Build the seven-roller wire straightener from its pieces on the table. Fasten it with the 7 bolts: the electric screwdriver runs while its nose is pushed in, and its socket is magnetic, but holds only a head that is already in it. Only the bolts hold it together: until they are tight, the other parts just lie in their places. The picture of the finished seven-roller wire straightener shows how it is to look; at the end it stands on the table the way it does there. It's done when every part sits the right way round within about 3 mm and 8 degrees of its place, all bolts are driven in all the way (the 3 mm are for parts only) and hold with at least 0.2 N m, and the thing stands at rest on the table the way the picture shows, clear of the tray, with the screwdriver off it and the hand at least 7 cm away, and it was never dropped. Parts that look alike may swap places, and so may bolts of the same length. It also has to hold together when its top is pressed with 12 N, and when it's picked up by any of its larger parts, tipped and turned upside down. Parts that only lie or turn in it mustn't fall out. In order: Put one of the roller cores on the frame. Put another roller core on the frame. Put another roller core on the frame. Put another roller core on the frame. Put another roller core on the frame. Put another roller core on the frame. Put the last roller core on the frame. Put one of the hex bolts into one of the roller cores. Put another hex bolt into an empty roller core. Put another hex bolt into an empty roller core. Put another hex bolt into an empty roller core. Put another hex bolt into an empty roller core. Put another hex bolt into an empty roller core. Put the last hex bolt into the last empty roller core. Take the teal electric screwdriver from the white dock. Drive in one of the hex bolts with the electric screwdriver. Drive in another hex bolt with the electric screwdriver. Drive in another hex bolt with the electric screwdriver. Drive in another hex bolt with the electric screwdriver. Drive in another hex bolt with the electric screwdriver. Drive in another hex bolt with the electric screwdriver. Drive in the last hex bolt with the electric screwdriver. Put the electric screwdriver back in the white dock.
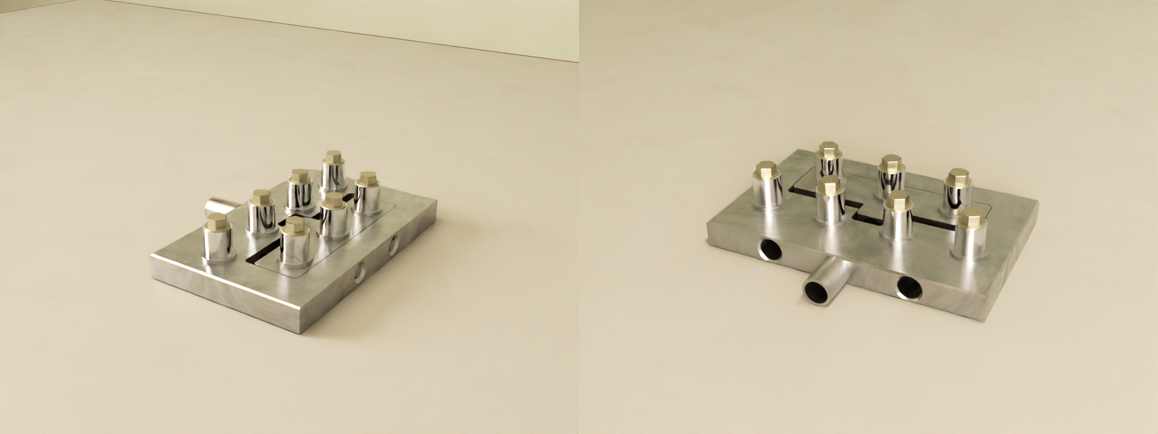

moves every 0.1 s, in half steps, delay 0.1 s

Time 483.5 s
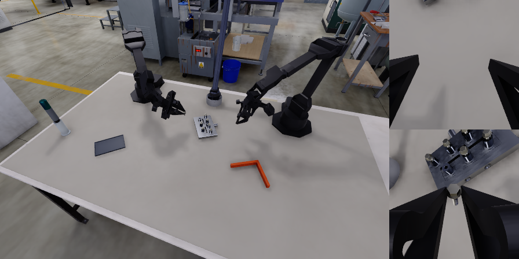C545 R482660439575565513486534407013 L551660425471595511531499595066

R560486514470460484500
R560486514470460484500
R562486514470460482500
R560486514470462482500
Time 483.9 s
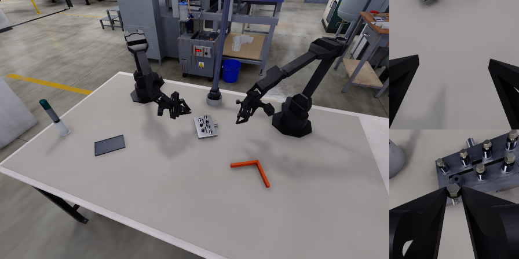C545 R490660442575563520509521403013 L551660425471595511531499595066

R558486512472464482500
R554490510474468484500
R548498506478472484500
R538506504482480488500
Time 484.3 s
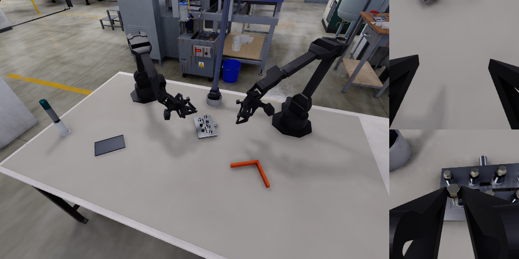C545 R498661445575561527530506405013 L551660425471595511531499595066

R526516504488486492500
R516516504
R512510500
R508502500
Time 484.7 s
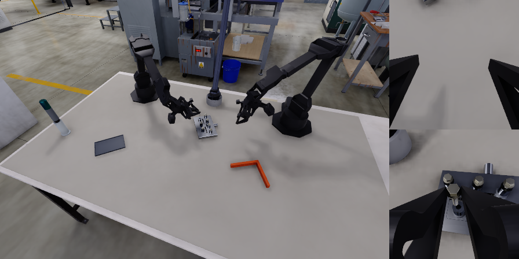C545 R501666446574560530539498408013 L551660425471595511531499595066

hold
hold
hold
hold
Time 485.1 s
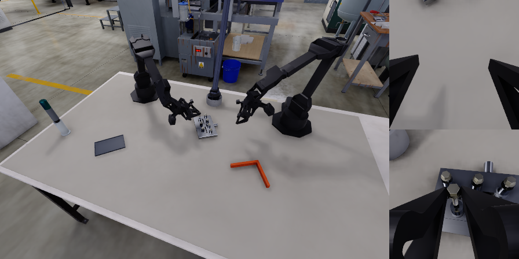C545 R502667446574560530539497408013 L551660425471595511531499595066

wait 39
R506490498496498496500
R506488496492496494500
R506490494490494492500
R506492494488492492500
